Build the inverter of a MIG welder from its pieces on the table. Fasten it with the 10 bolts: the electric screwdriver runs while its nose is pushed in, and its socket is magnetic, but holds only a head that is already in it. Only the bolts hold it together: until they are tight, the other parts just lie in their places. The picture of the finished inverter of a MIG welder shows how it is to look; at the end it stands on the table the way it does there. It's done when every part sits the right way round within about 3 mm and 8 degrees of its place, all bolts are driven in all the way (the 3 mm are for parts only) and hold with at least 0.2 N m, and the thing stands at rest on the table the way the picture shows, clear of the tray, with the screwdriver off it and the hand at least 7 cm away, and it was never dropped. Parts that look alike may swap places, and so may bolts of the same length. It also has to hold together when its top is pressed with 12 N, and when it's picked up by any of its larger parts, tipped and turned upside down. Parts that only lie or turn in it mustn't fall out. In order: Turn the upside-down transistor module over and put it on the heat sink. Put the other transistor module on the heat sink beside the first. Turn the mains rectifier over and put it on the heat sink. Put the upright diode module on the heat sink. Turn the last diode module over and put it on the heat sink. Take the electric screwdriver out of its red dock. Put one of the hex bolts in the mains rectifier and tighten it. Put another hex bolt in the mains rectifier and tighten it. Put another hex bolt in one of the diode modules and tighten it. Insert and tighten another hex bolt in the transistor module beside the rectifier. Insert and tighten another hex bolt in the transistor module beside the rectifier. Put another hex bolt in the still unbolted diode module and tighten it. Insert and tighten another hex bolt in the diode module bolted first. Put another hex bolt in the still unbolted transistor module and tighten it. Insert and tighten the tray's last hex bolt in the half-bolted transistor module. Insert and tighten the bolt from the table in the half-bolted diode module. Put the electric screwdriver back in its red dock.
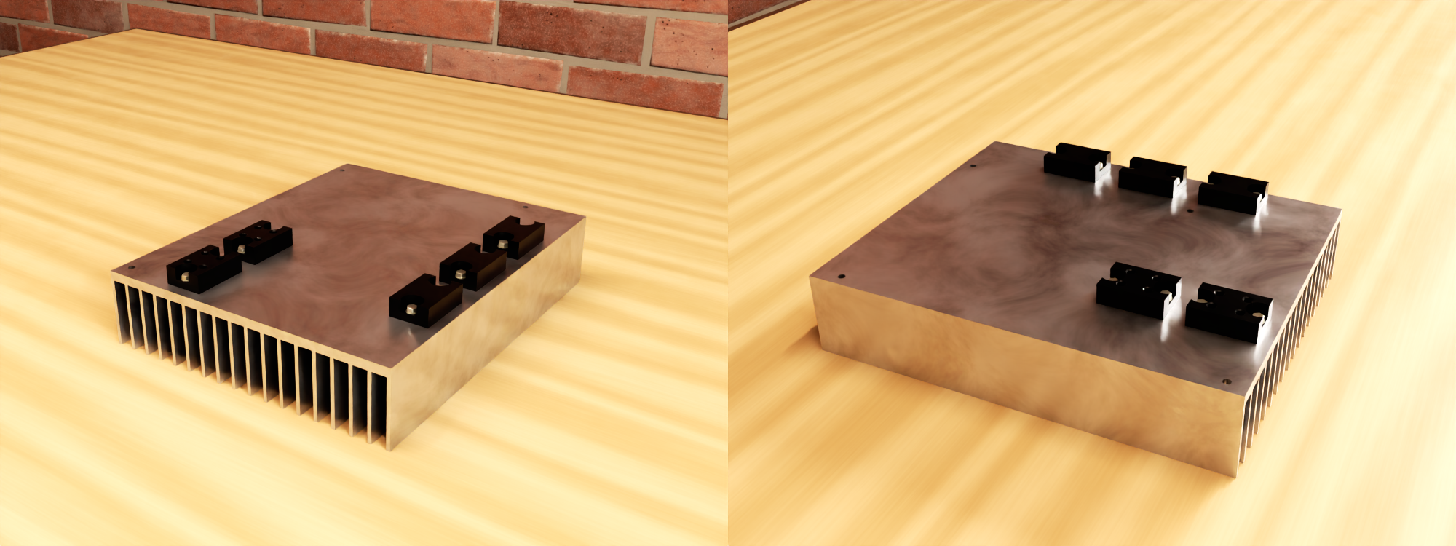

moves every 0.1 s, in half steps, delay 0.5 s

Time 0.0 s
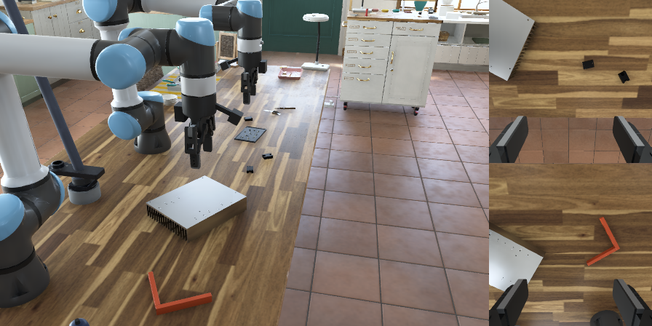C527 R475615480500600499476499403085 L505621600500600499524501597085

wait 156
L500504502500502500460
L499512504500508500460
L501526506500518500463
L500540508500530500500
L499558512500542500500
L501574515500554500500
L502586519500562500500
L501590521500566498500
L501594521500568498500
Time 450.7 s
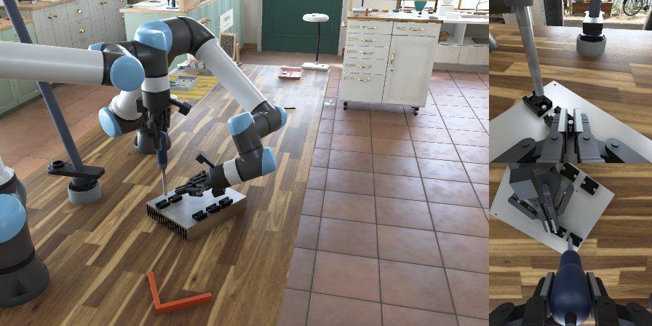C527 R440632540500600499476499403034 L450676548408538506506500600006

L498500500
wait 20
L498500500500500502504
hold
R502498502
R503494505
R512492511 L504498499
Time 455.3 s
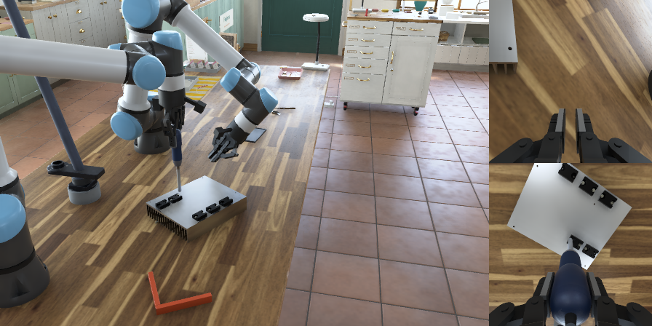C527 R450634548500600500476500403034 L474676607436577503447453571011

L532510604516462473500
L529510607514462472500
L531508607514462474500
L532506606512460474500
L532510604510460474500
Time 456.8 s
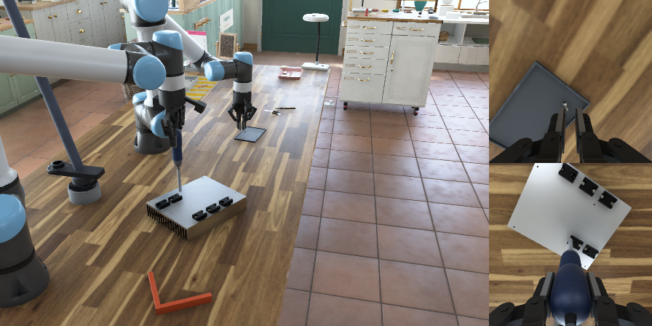C527 R450634548500600499476499403034 L500681687498600499405498469011

hold
hold
hold
hold
hold
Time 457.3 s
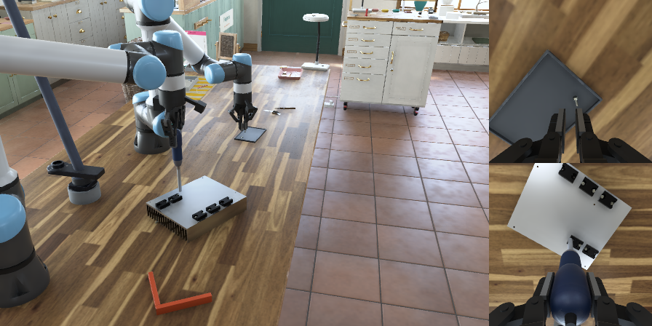C527 R450634548500600499476499403034 L501683690501600500406501466011

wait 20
R496500501 L501502496500500500496
R489504502 L502504492
R489508504 L504512484
R493508503 L507522477
R498508500 L507528477
R500508500 L504524484
R500506500 L502518492
R500502500 L501512496
R500502500 L500506502
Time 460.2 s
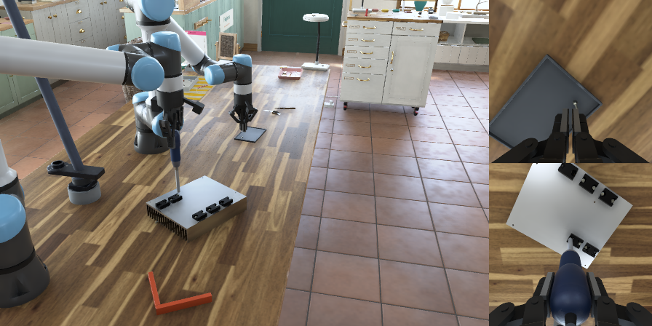C527 R449635548500600499476500403034 L502684688501600500406501466003

R502502500 L498502510
R502502500 L497500514
R502502500 L495500515
R502502500 L495496511
R502504498 L497490505
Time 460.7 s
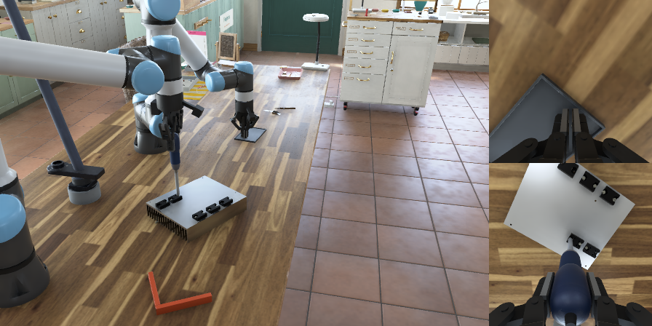C527 R448637548500600499476499403034 L503690684501600500406501466003

R502506500 L494482507502494502500
R500508500500500500500 L489476514503482503500
R498508500 L487474520503474503507
R498508500 L487482522503472503500
L487488520504474501500
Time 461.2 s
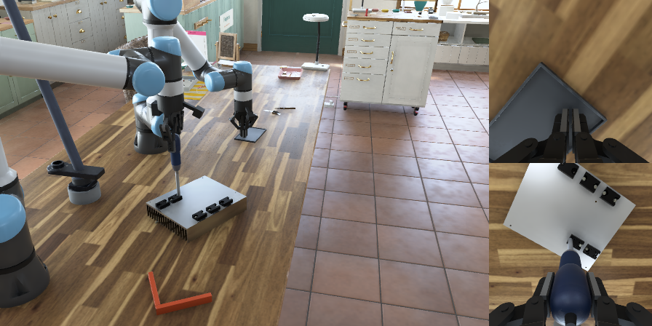C527 R449638548500600499476499403034 L502690687501600499406501466003

L489492512504482501500
L492496506503490503500
hold
R500506498 L500500500500500500500
hold
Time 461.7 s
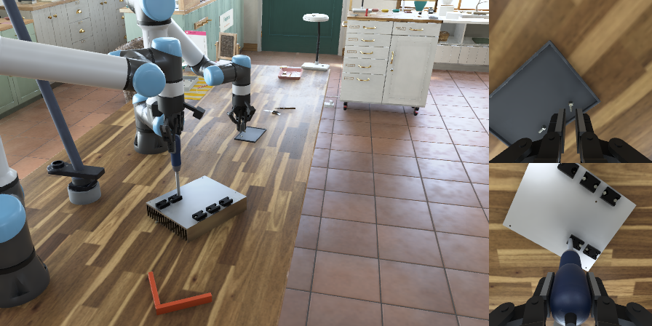C527 R449639548500600499476499403034 L499684691499600502413500451010

hold
R498506500
hold
hold
R500506500
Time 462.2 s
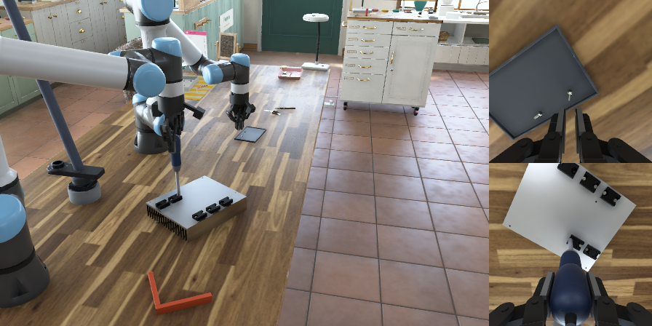C527 R449639548500600499476499403034 L498683693498600504418501443010

hold
hold
hold
hold
hold
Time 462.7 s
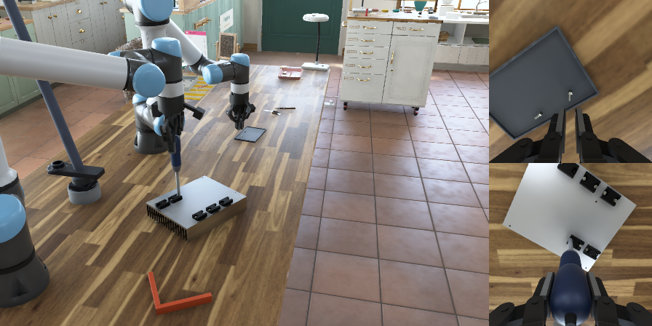C527 R449639548500600499476499403034 L498683693498600504417501444010

hold
hold
hold
hold
hold
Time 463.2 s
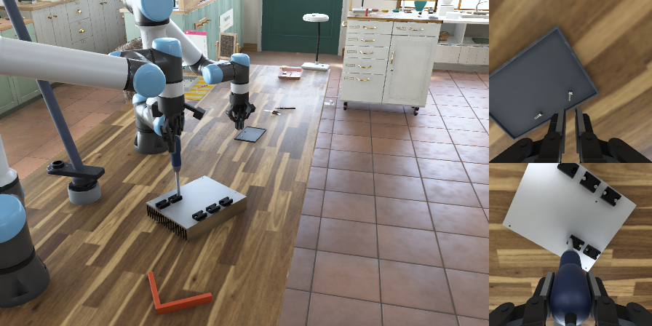C527 R449639548500600499476499403034 L498683693498600504417501444010

L501502496
R500508500 L505508489500504500500
R498510500 L509512486500508500500
L512514484500510500500
L512516484500508500500
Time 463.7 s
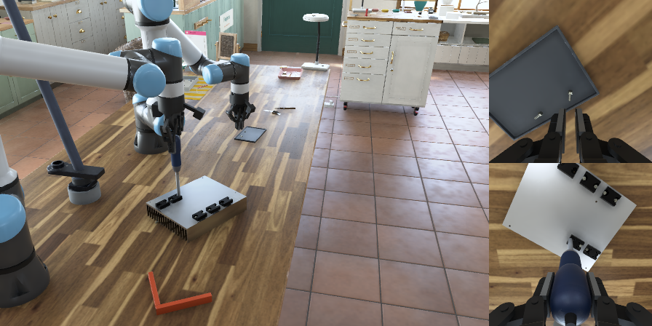C527 R449639548500600499476499403034 L498683693498600504417501444010

L509520488
L506520493
R500508500 L501516496
L500510498
L502508498
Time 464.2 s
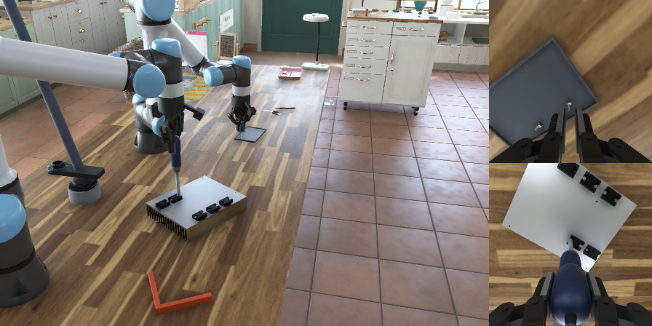C527 R449639548500600499476499403034 L499685690498600504415501448010

hold
R498506500 L500502500
hold
L500502500
L500500500500500500497
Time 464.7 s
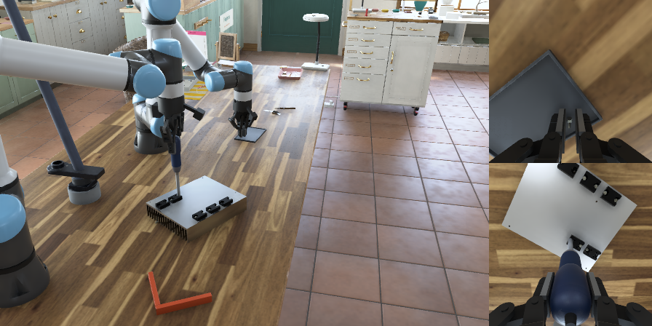C527 R449639548500600499476499403034 L501690688498600504414501449010

L500500500
R500508500
hold
hold
L500500500500500500497
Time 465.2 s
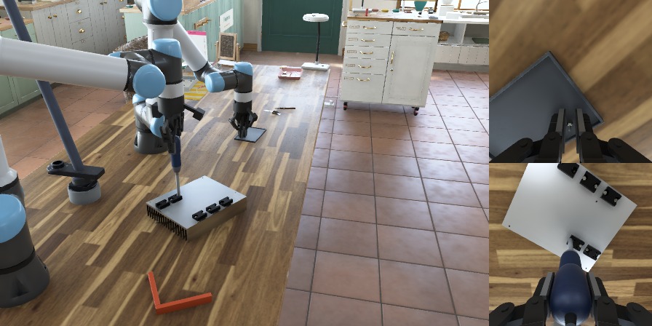C527 R449639548500600499476499403034 L501691688498600504414501449010

hold
hold
R498508500
hold
hold
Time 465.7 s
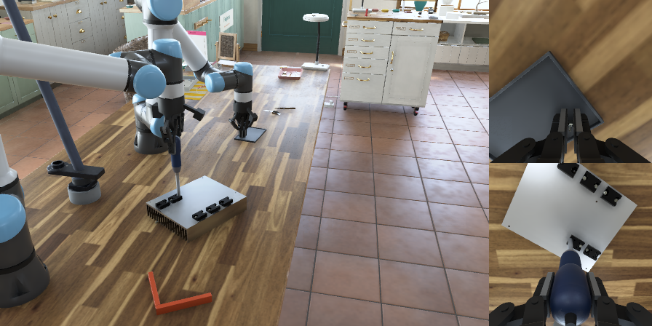C527 R449640548500600499476499403034 L501691688498600504414501449006

hold
hold
hold
hold
hold
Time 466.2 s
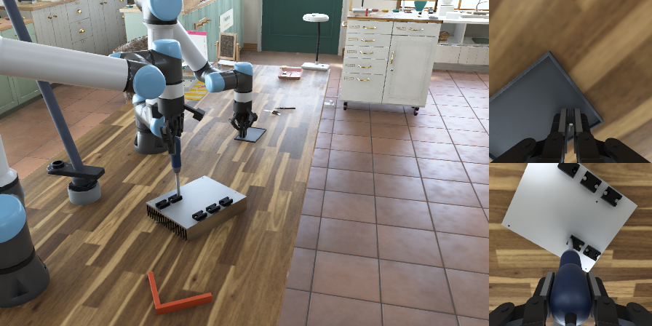C527 R449640548500600499476499403034 L501691688498600504414501449006

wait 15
R500504500 L500498500
R498498500 L500490500
R498488500 L499480496
R498474500 L500468484497504503500
R500460500 L500462465492510508500
R502466500 L497466440489518514500
R500480500 L494474417484524517500
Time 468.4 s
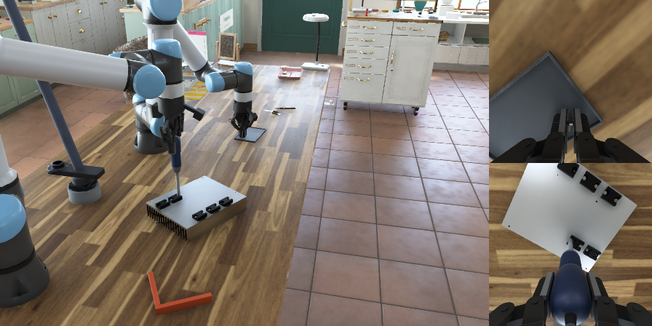C527 R449639548500600499476499403034 L501690688498600504414500449006

L491484402479528520500
L491488393477530521500
L491492393475530521500
R500498500 L493492396471530520500
L491490393469530520500
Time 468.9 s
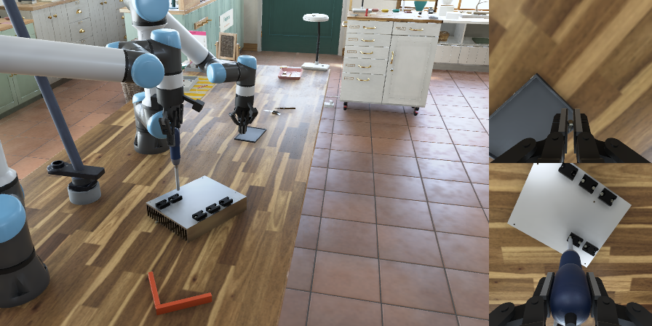C527 R449633548500600499476499403034 L500682678492600498410492458006

L490488389469528518500
L493490388468528515500
L496492388466526515500
L498490389466526515500
L498486389464524514500
